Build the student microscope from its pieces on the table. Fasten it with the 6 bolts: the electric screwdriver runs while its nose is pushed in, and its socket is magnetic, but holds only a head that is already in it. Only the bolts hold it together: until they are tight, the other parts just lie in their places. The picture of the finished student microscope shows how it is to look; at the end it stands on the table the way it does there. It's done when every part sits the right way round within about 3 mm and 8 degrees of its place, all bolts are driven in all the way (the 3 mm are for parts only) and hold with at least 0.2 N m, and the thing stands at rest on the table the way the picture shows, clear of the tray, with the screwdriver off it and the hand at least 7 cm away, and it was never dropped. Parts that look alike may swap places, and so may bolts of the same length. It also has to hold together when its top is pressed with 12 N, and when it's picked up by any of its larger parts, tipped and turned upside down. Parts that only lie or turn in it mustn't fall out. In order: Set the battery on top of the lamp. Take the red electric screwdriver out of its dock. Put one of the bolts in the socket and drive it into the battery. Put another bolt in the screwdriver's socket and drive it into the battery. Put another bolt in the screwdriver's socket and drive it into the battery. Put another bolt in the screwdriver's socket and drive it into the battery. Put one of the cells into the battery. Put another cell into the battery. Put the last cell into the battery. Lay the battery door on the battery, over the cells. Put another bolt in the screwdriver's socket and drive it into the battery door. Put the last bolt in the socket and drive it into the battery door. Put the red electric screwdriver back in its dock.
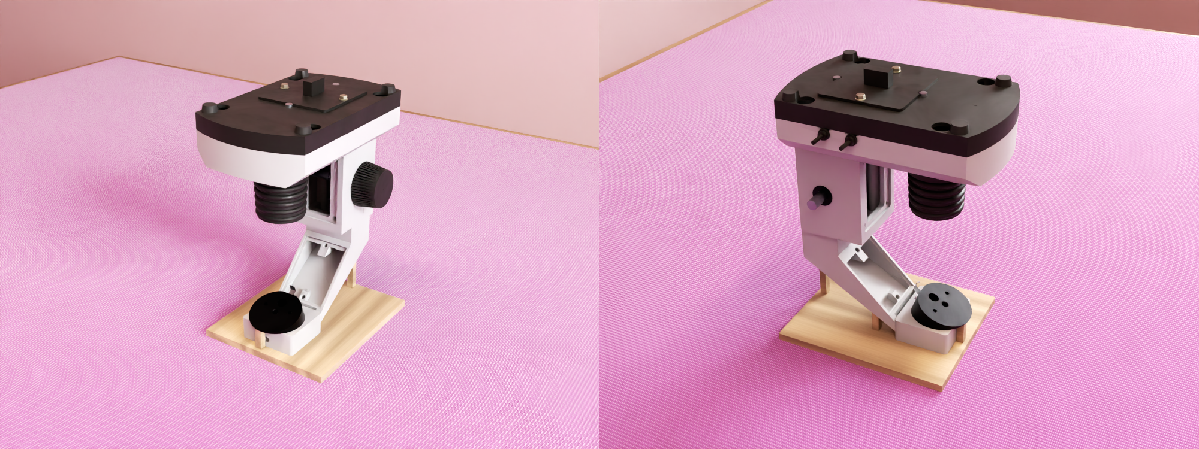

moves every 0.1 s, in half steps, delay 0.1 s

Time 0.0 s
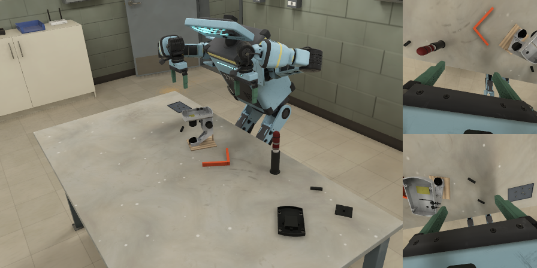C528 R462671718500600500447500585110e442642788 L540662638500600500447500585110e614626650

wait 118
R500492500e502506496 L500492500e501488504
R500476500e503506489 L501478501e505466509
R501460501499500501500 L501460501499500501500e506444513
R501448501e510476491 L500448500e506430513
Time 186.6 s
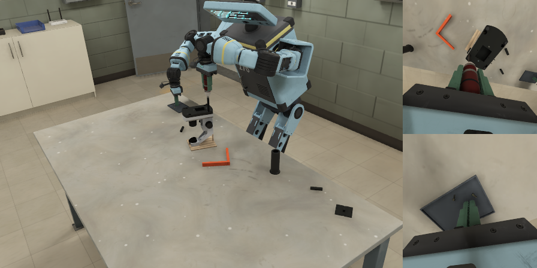C528 R448739806500600500473500596002e482648866 L498660671499600500447500585031e561619628

hold
L500512500
hold
hold
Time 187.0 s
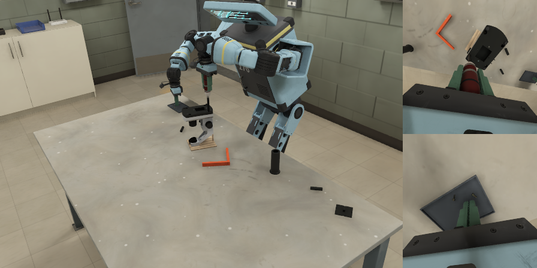C528 R448739806500600500473500596002e482648866 L498660671499600500447500585031e561619628

L500512500
hold
L500512500
hold
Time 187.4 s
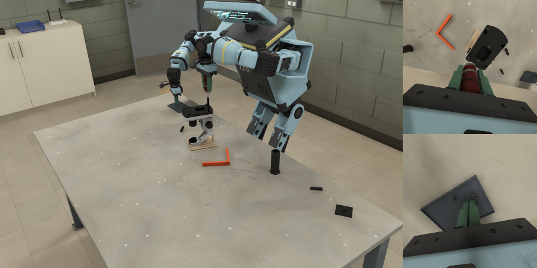C528 R448739806500600500473500596002e482648866 L498661671499600500447500585031e561619628

L500512500
hold
hold
hold
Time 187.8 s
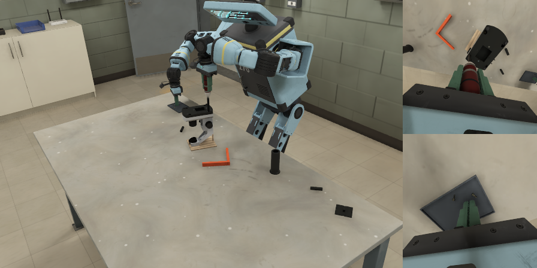C528 R448739806500600500473500596002e482648866 L498661671499600500447500585031e561619628

hold
hold
hold
hold
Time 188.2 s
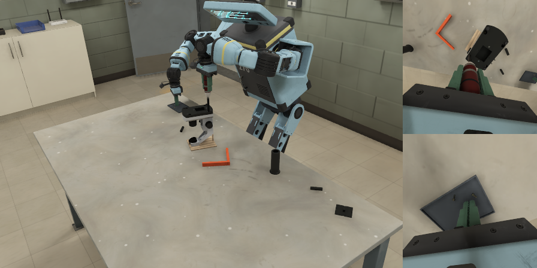C528 R448739806500600500473500596002e482648866 L498661671499600500447500585031e561619628

hold
hold
hold
hold
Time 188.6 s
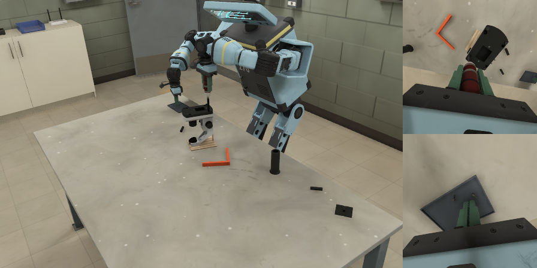C528 R448739806500600500473500596002e482648866 L498661671499600500447500585031e561619628

hold
hold
hold
hold
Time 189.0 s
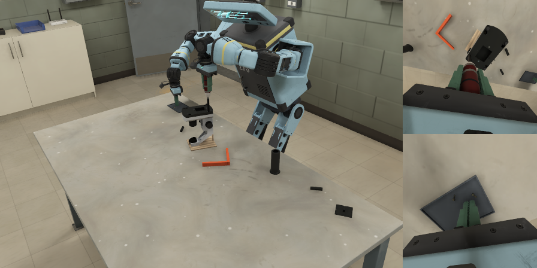C528 R448739806500600500473500596002e482648866 L498661671499600500446500584031e561619628

hold
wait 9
R500500500500500500490
R500494500 L500508500
R500486500 L501504499
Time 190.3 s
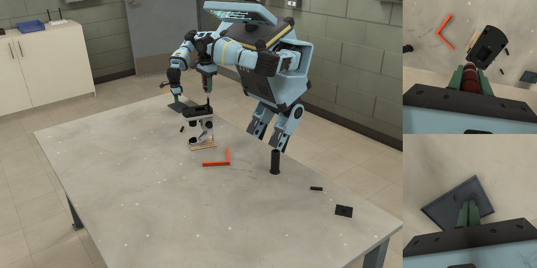C528 R449739806500600500473500596002e482648866 L498661671499600500447500585031e561619628

R500476492497504497500 L501498499
R503464476492508494500 L500490500
R507458451485516489500 L500476503
R513458427478524485500 L497456505
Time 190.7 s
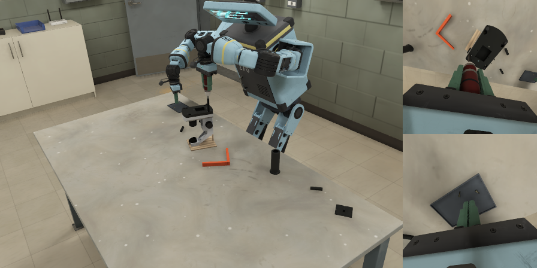C528 R449733803503600496477505597002e483647867 L498660671500600501447499585031e561619628

R517460407474532480500 L488448516
R518462398472534474500 L474454534
R519462395472534472500 L459464556
R516462395472534469500 L445476571
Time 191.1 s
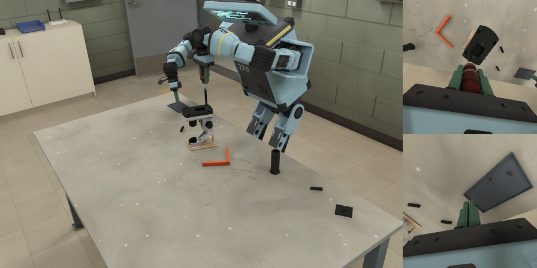C528 R453724783515596475503525597002e479649863 L494650676500600501447499585031e557614632

R517460396472534466500 L440482580e435478571
R519460395474534465500e475524466 L439484584500500500500
R520458396475532463500 L442486582
R514454396477530462500 L445482576
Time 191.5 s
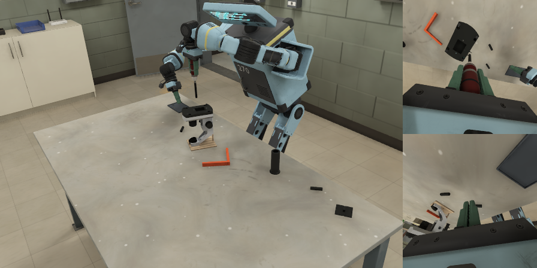C528 R456715760529583452535538586002e474656856 L481646694501600500447500585031e543610647

R520464399480528459500 L456496558
R516456397480526459500 L469492541
R518454398480524456500 L485494522
R523452399480522454500
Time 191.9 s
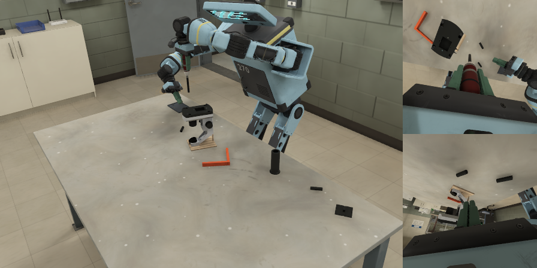C528 R460706738540563434562535570002e469662847 L473644705500600500447500585031e535607661

R528448402481520455500e489530451
R535444410483518454500
R539444417483516454500 L500498500
R541448426484514455500
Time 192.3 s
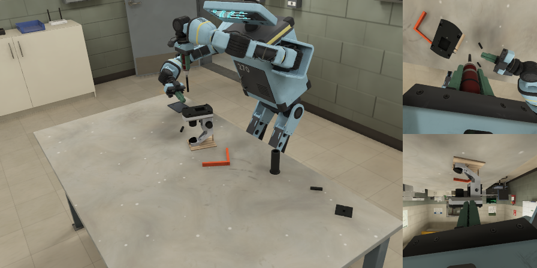C528 R467694718547538421581518557002e466669835 L473644705500600500447500585031e534607662

R535454440488510462500
R526466458492506473500 L500498500
R514482477494502484500
hold
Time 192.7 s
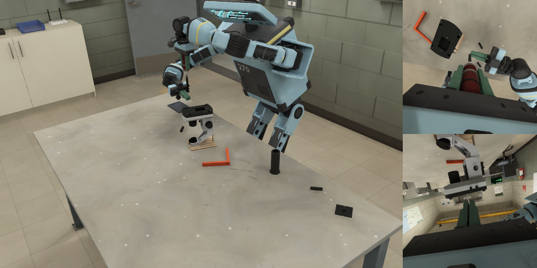C528 R473686706549519415586501551002e466676828 L473644705500600501447500585031e534607662

R500500500499500499500
hold
hold
hold
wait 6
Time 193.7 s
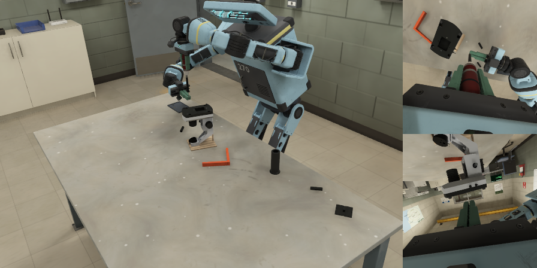C528 R473685706550518415586500551002e467677827 L473644705500600501447500585031e534607662

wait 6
L500502500
L501506501
L501508501
L501508501
L501510501
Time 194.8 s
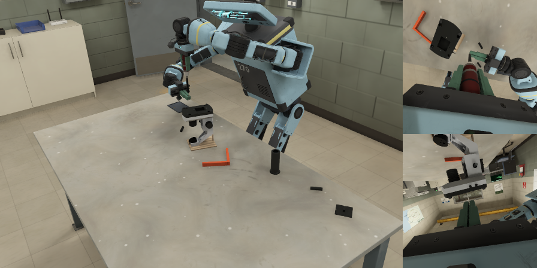C528 R473685706550518415586500551002e467677827 L473645706500600500447500585031e534608662

L501510501
L501508499
L501508499
L500508500
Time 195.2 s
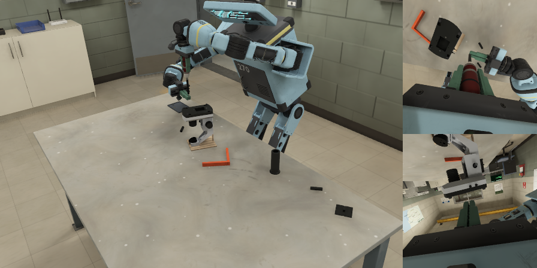C528 R473685706550518415586500551002e467677827 L473647706500600501447500585031e534609661

L500508500
L500508500
L500508500
L500498500
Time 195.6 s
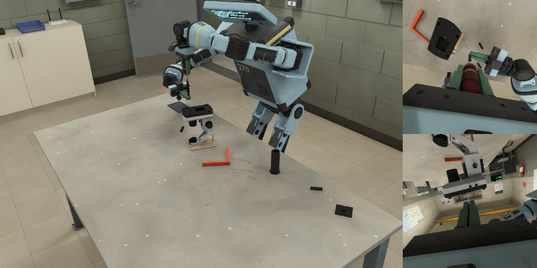C528 R474686706550518415586500551002e467677827 L473649706500600501447499585031e534610660

hold
hold
hold
hold
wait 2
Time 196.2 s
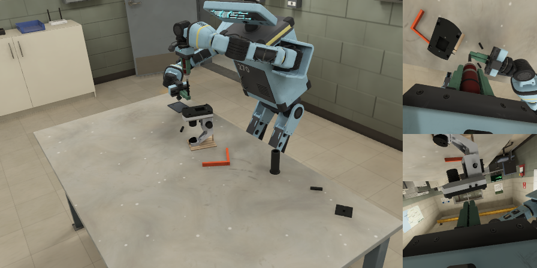C528 R473685706550518415586500551002e467677827 L473649706500600501447500585031e534610660

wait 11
L503500500
L501500501
R500500500 L500500503
L497500503
L496500498
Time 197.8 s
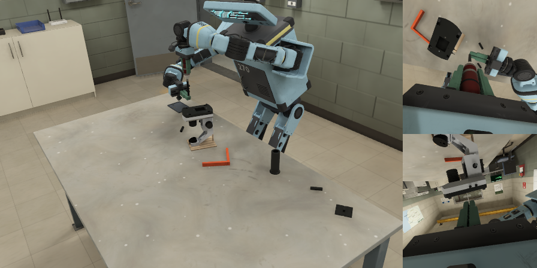C528 R474686706550518415586500551002e467677827 L473649706500600500447500585031e534610661

L499500496
L503500495
L503500497500482500500
L501500501499454499500
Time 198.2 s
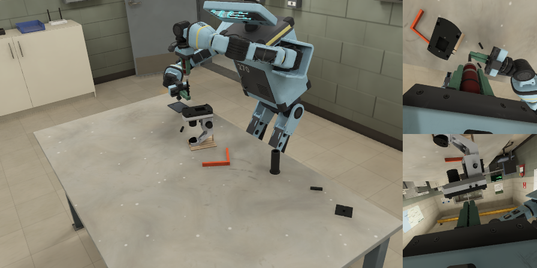C528 R473686706550518415586500550002e467677827 L473649705500600501447499585031e534610660

L500500503497436500500
L501500501499430501500
L501500499500430500500
L501500499500430500500
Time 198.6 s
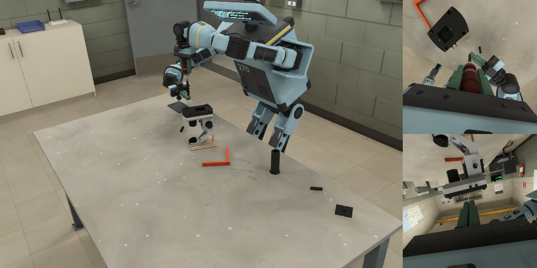C528 R473686706550518415586500551001e467677827 L473649706500600500417500556031e534609660

L500500500500430500500
L501500501500430500500
L501500501500430500500e507484502
L501498501500430500500
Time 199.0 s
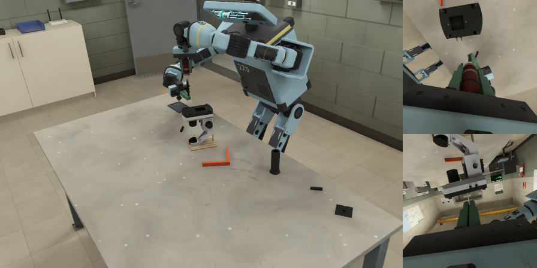C528 R473686706550518415586500551002e467677827 L473650706500600501400500507031e535607660

L500498500500454500500
L499500501500492500500
L500500500501510501500
L500500500
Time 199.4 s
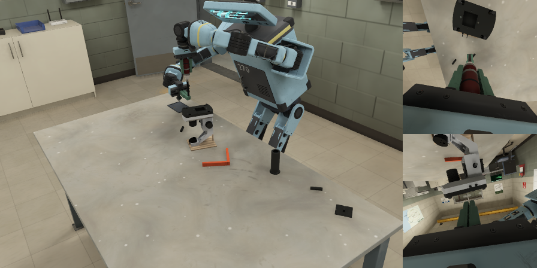C528 R473686706550518415586500551002e467677827 L473650706500600500403500476031e536605661

hold
L500500500500502500500
hold
hold
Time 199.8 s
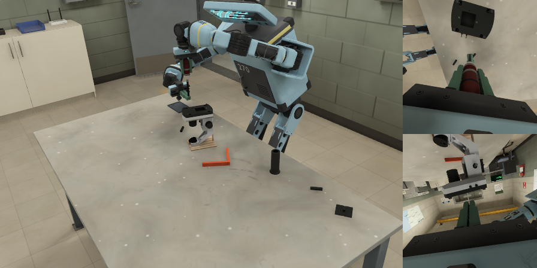C528 R473686706550518415586500550002e467677827 L473650706500600501402500479031e536605661

L500498500
hold
hold
L500496500
L500494500
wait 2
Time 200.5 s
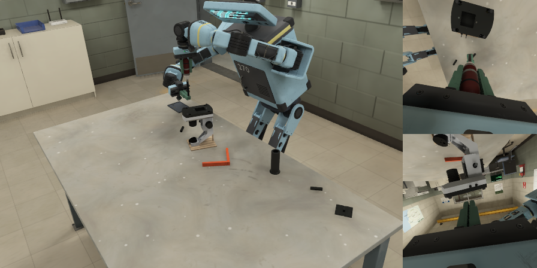C528 R473685706550518415586500551002e467677827 L473650706500600500402500480031e536605661

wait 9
R500502500501500501514
R500502500501500501512
hold
hold
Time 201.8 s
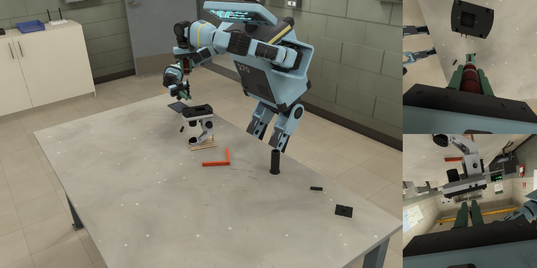C528 R473686706550518415586500551014e467677827 L473649706500600501402500480031e536605661

hold
hold
hold
R500500503
R497500508 L500496500
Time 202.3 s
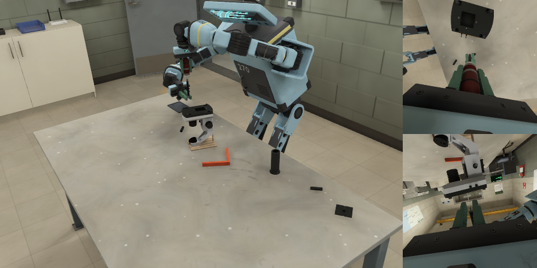C528 R473686706550518415586500551014e467677827 L473649706500600501402500480031e536605661

R490498519501500501500 L500490500500502500500
R486502526504498507500 L499486496500508500500
R481514527510496518500 L498484486500520500500
R480528523518494529527 L496486474499534499500
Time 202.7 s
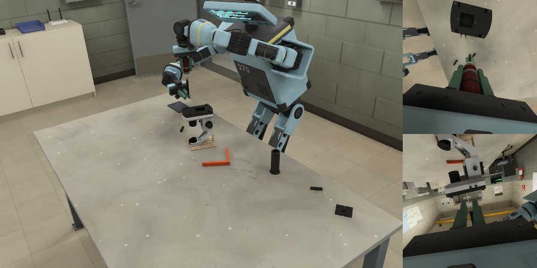C528 R471686710550522416586503551014e467675830 L473647705500600501401500484031e536605661

R482542513525490542500 L495492461499550499500
R485554508528488550540 L493498453500560500500
R486558505533484551540 L492502449500566500500
R487558506535480552540 L492504449500568500500
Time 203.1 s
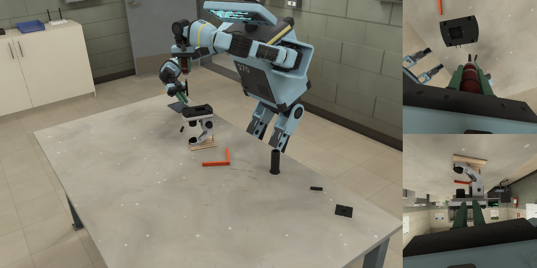C528 R467696713544552426578519560020e463668829 L472646696500600500403500522031e537606658

R485556508537478550534 L493506453500570500500
R484556509538476549500e477468448 L494510460500568500500
R484554509538472546500 L496518471500562500500
R484552509539470543500 L498522483500554500500
